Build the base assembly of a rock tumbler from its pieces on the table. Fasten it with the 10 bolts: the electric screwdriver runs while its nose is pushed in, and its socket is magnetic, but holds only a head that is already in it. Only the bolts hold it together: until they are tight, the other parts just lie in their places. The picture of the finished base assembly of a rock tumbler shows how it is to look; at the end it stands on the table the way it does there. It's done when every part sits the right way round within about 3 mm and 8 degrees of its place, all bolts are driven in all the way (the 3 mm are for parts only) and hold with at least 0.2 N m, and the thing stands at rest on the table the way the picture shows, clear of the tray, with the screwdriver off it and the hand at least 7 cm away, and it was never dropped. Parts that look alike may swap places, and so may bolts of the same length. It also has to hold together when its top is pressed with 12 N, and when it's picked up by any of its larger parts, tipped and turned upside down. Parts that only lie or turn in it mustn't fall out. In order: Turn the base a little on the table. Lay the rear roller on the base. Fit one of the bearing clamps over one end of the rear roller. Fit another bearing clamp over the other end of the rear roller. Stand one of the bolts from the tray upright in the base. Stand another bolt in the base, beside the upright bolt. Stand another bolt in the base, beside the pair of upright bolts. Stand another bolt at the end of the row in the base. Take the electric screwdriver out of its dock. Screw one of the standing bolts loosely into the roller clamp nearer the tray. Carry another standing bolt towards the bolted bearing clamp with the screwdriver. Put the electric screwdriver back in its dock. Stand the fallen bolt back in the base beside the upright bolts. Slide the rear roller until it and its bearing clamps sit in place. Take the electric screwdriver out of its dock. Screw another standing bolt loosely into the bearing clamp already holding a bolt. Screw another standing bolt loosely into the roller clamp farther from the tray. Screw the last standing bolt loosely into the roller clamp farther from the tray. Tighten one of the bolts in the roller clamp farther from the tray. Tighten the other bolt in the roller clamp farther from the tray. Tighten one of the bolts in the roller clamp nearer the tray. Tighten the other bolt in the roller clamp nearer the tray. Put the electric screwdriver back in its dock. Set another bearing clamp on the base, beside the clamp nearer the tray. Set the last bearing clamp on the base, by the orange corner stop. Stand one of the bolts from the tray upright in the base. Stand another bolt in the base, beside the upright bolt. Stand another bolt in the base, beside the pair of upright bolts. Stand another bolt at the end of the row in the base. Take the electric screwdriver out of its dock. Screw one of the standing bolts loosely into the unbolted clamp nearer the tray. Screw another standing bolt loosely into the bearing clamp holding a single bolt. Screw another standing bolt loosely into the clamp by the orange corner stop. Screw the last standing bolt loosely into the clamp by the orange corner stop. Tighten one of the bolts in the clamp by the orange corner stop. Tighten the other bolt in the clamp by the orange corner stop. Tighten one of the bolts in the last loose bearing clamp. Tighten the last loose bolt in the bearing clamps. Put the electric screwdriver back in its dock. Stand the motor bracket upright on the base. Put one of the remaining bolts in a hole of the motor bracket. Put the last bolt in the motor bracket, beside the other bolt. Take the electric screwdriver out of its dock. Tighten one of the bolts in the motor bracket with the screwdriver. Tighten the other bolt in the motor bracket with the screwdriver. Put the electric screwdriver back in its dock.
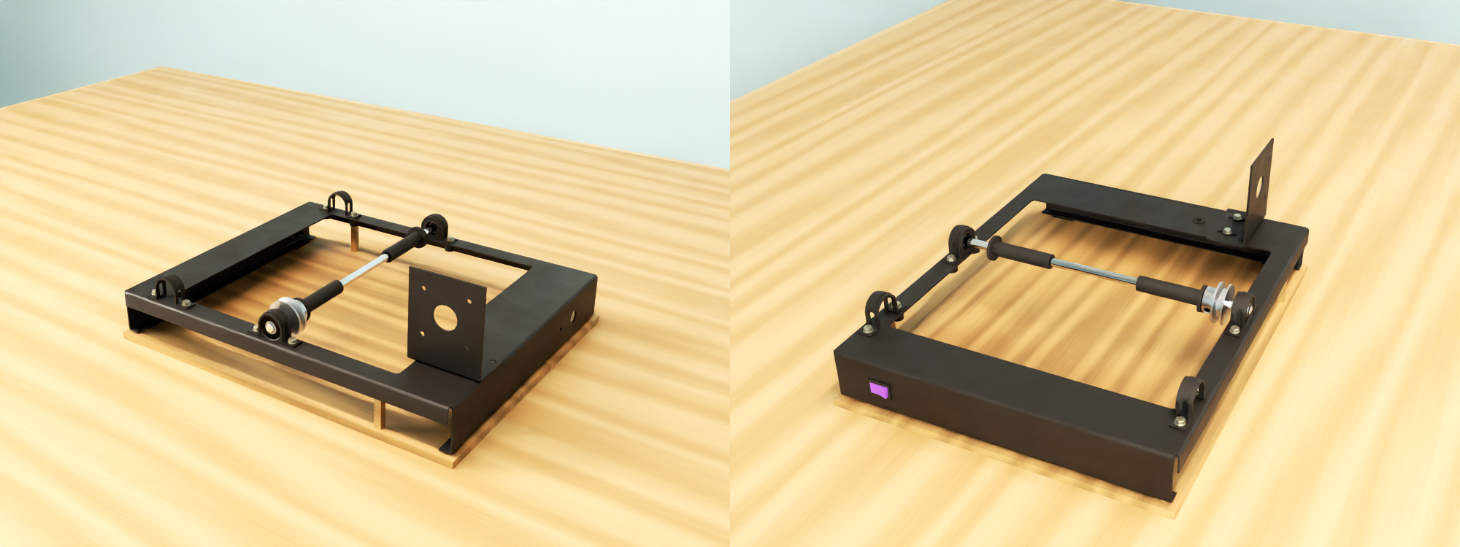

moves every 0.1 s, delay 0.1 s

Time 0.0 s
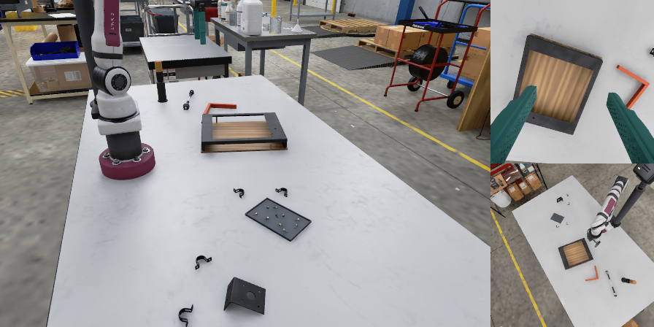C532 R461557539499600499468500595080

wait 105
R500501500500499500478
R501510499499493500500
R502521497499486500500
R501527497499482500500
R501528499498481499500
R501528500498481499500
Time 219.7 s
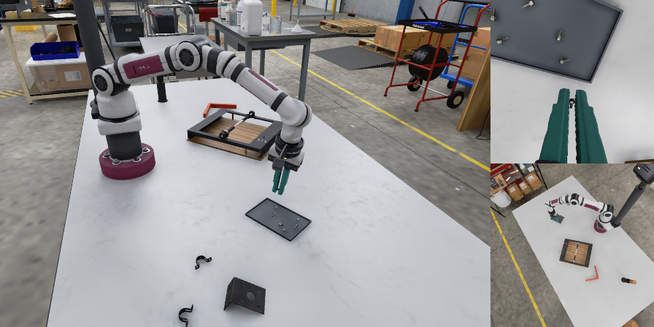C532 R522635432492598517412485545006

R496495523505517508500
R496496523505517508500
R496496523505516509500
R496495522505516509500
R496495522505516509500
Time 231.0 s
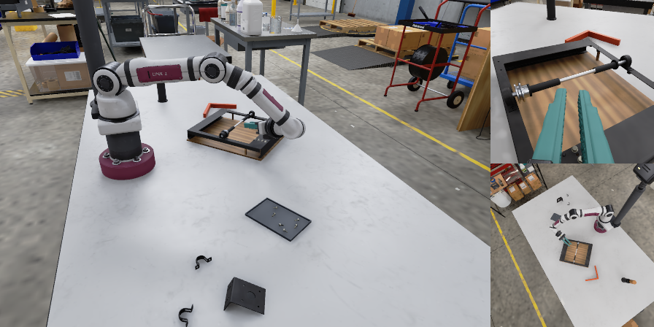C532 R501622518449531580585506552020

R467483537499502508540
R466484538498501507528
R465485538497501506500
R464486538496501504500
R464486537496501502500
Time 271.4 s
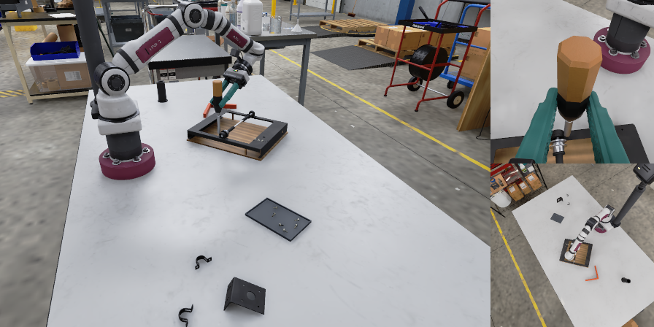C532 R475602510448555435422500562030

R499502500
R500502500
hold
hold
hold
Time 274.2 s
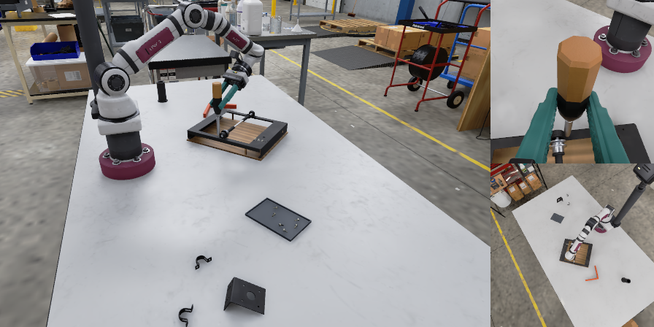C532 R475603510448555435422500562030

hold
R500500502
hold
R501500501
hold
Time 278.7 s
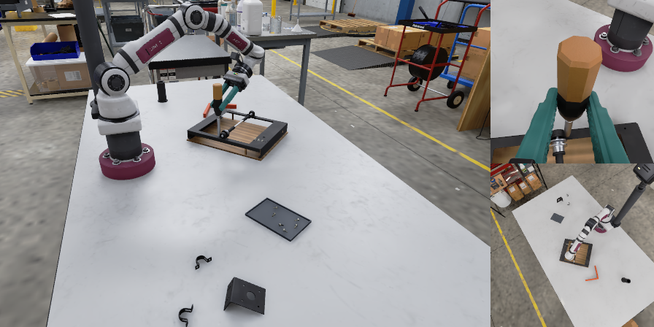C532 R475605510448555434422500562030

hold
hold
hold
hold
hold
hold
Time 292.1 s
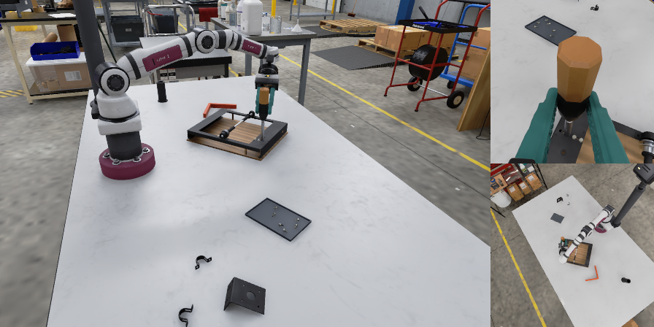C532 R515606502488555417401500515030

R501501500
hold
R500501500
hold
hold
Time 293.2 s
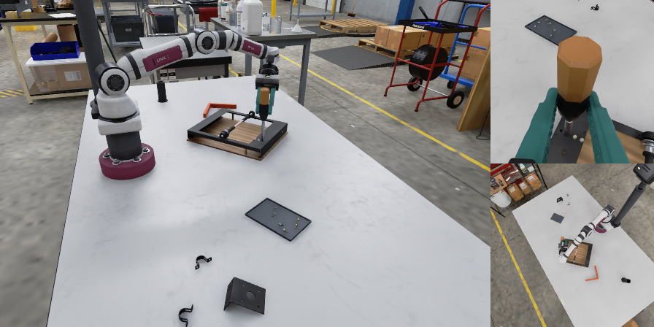C532 R515606502488555417401500515030

hold
hold
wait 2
R500498500
R500496500
R500494500
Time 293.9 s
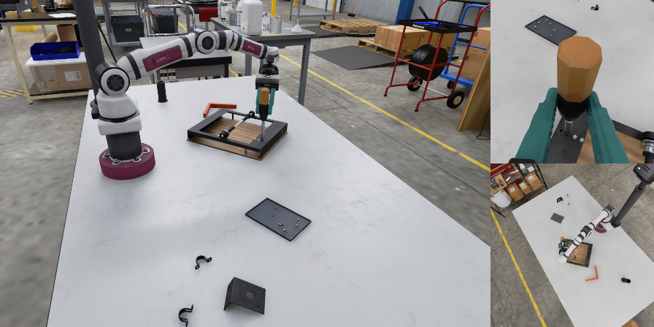C532 R515606502488555417401500515030

R500491500
R500488500
R500484500
R500480500
R500483500
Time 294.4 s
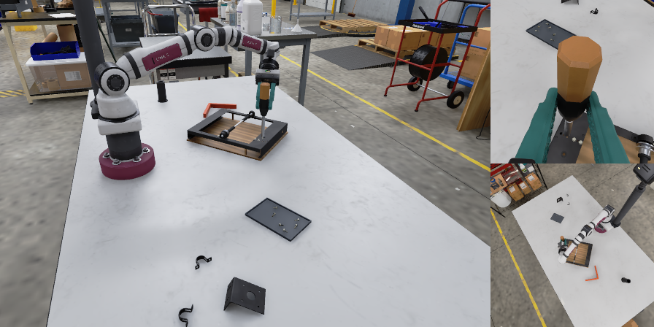C532 R515601502488555417401500515030

R500491500
hold
hold
hold
hold
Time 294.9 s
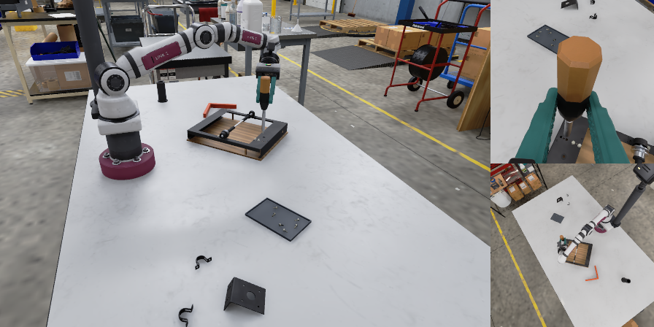C532 R515596502488555417401500515030

hold
hold
hold
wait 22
R498499500500501500500
R487500502501505500500
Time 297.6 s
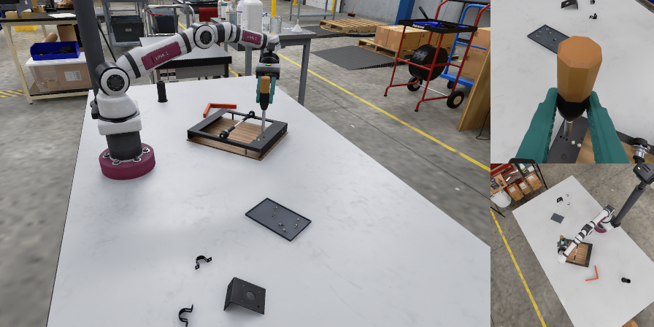C532 R515596502488555417401500515030

R474501503502510499500
R467501505502514499500
R464501505502517500500
R462501504501518500500
R462501503500517501500
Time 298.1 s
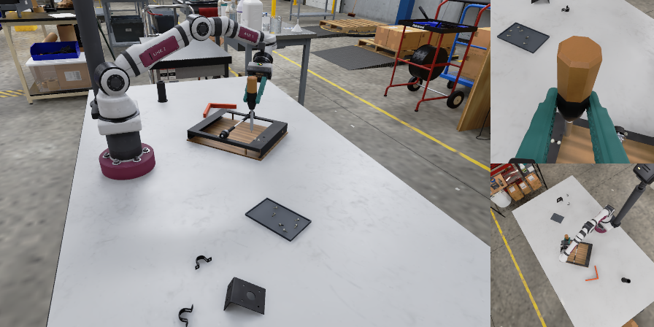C532 R503597504474557422405501533030

R465502503500516501500
R469503503499516501500
R474503503498514502500
R479501503498511502500
R487500502499507501500
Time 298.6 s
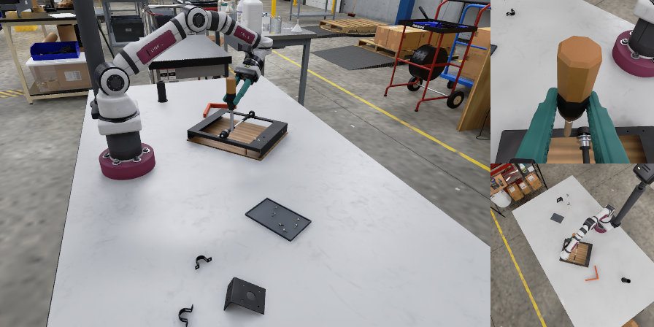C532 R486598506453556432418500557030

hold
hold
hold
hold
hold
hold
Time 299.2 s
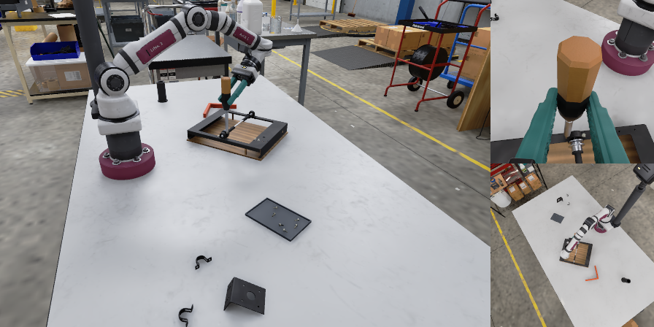C532 R482598506448555435422500562030

hold
hold
hold
hold
hold
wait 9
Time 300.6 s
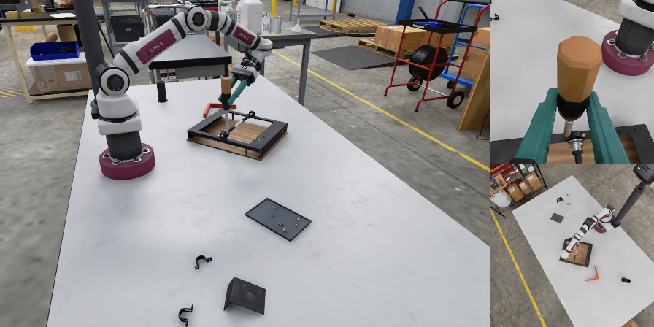C532 R482598506448555435422500562030

hold
hold
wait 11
R500500500
R500504499
R500507499
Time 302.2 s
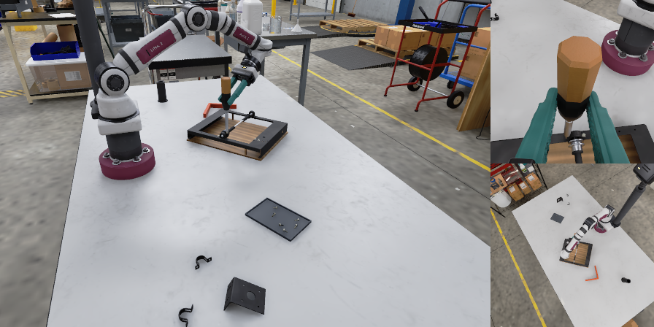C532 R482598506448555435422500562030

R499507499
R499506499
R500504499
R500503500
hold
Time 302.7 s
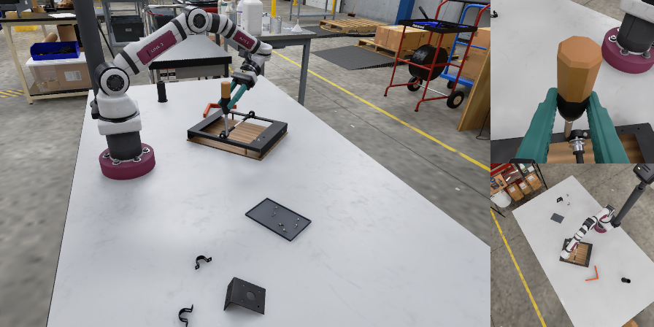C532 R482602506448555435422500562030

hold
hold
hold
hold
hold
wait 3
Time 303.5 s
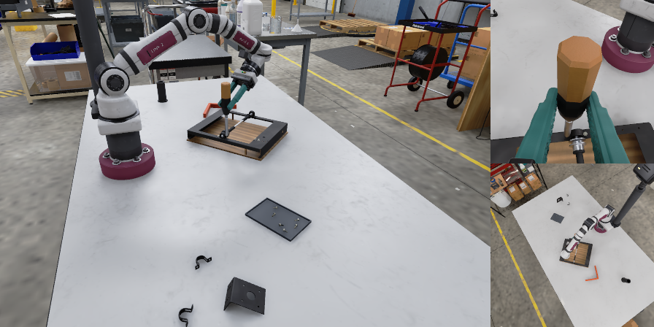C532 R482602506448555435422500562030

R500500500
R500501500
R500502500
R500502500
hold
hold
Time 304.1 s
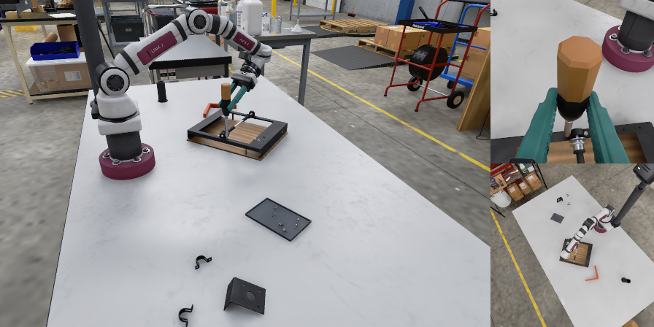C532 R482603506448555435422500562030

R500500500
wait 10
R500500500
R500501500
hold
hold
R500500500
hold
R500501500
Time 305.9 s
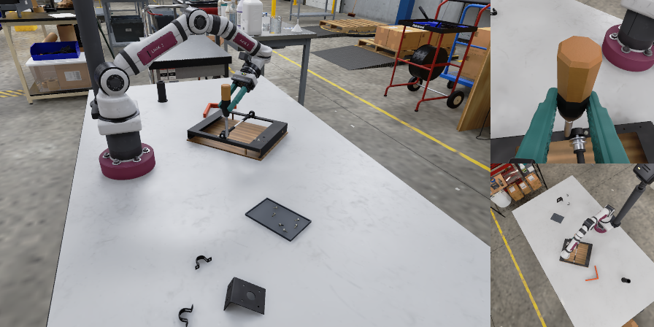C532 R482604506448555435422500562030

hold
hold
hold
R499500500
R500500501
R500500502
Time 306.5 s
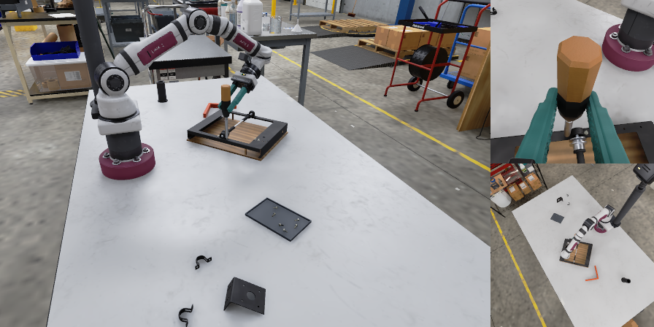C532 R482604506448555435422500562030

R501500502
R501501500
hold
R500500498
hold
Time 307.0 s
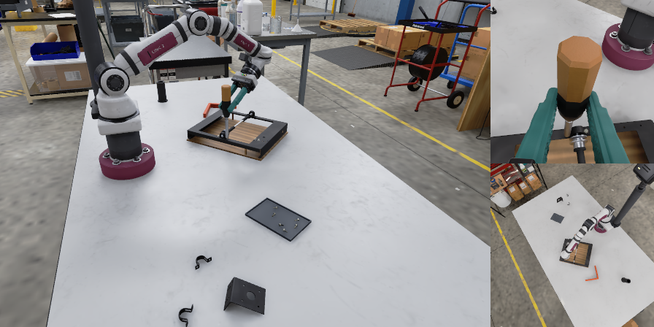C532 R482605506448555435422500562030

R499500499
hold
R498500500
hold
hold
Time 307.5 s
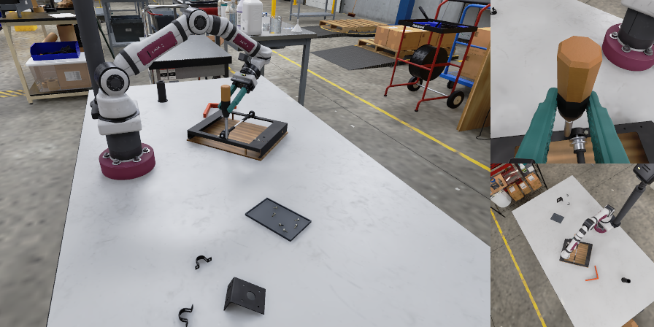C532 R482605506448555435422500562030

R499500501
hold
R500501502
hold
R501500500
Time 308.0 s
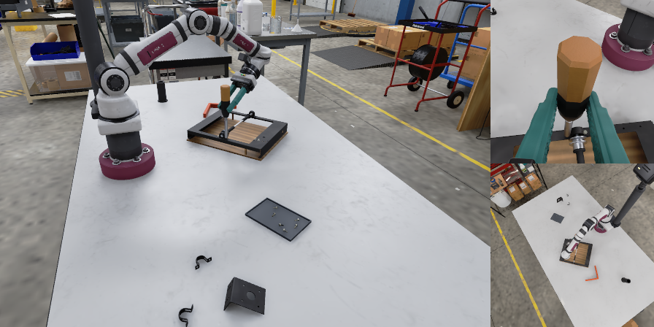C532 R482605506448555434422501562030

R501500499
hold
hold
hold
hold
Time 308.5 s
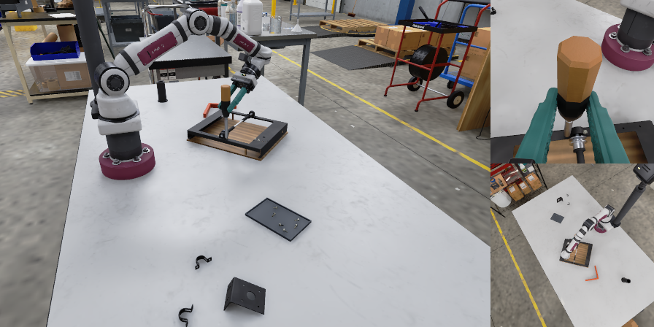C532 R482605506448555435422500562030

hold
hold
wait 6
R501500501
R502500501
hold
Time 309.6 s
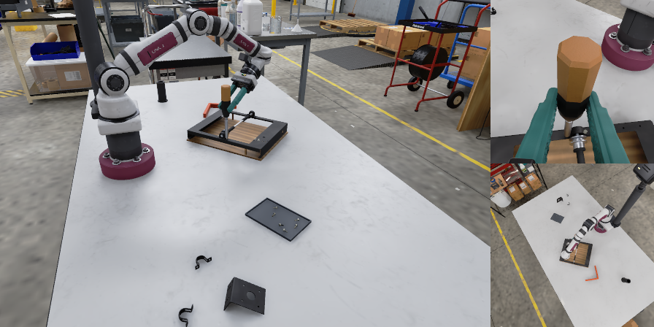C532 R482605506448555435422500562030

R501501499
R501500498
hold
R500500498
R499500499
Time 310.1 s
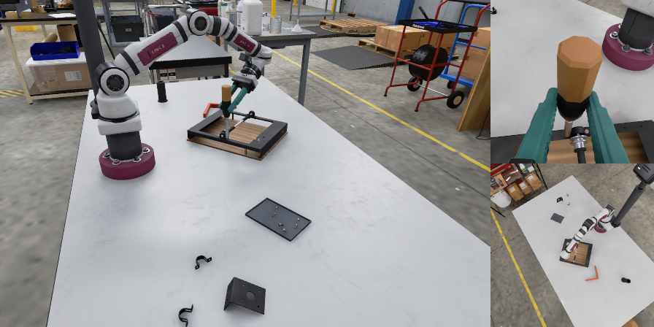C532 R483605506448555435422500562030

R498500499
R497501500
R498500501
hold
R499501502
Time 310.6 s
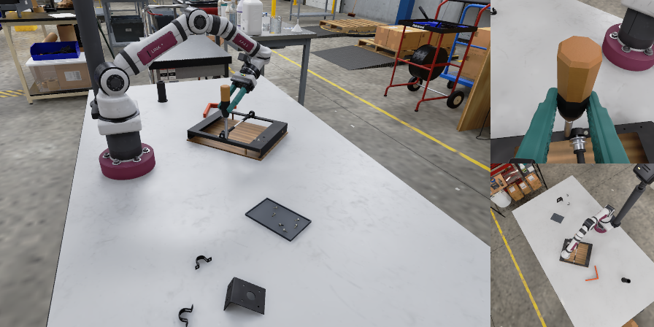C532 R482605506448555435422501562030

hold
R500500502
R501500501
R501500500
R501500499
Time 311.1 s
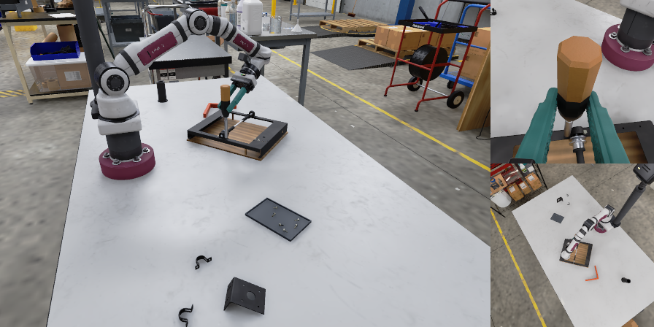C532 R482605506448555434422501562030

R501500499
hold
hold
hold
hold
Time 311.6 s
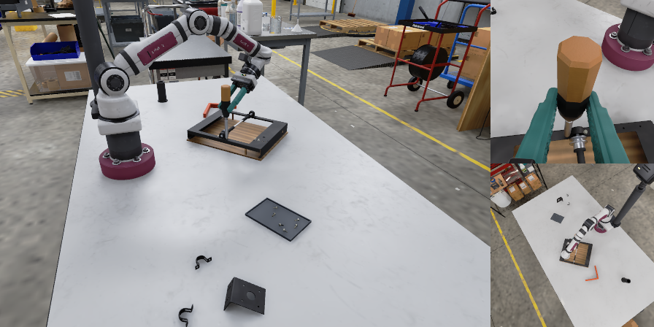C532 R482605506448555435422500562030

hold
hold
hold
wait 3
R500501500
R500503500
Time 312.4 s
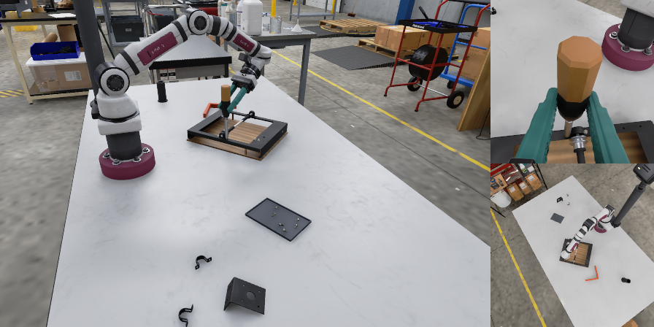C532 R482605506448555435422500562030

R500504500
R500504500
hold
R501503500
hold
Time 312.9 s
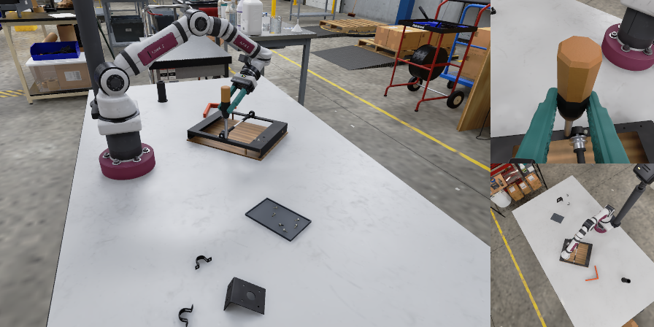C532 R482606506448555435422500562030

hold
hold
hold
R500503500
hold
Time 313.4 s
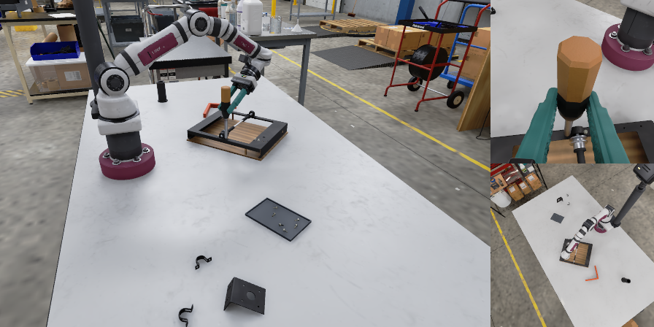C532 R482606506448554435422500562030

hold
R500501500
R500482499
R500461500
R500464500500500501500
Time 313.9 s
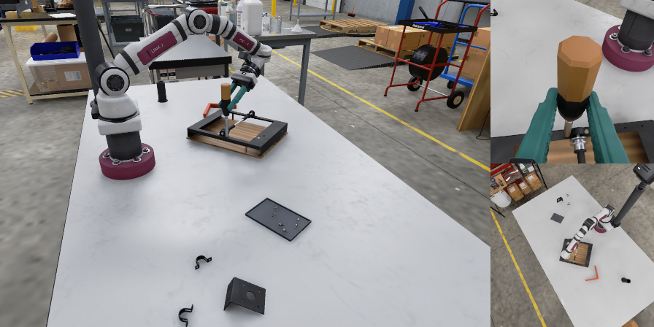C532 R482601506449555434422501562030

hold
R500496500
hold
hold
hold
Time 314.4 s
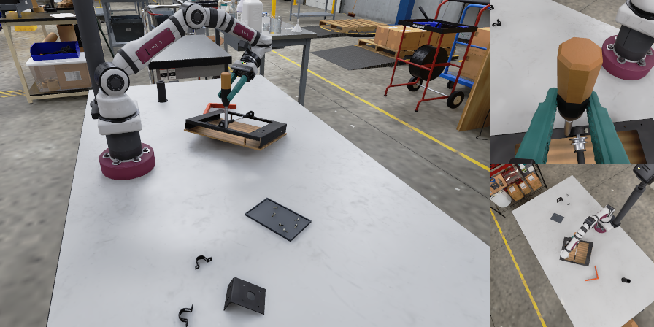C532 R482594506448554434422501562030

hold
hold
hold
hold
hold
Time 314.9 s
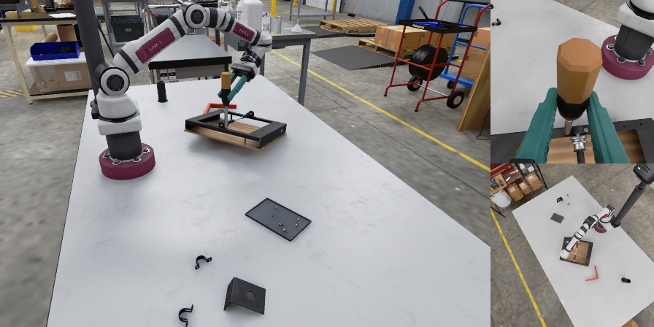C532 R482594506448555434422500562030

hold
hold
hold
hold
R499501500
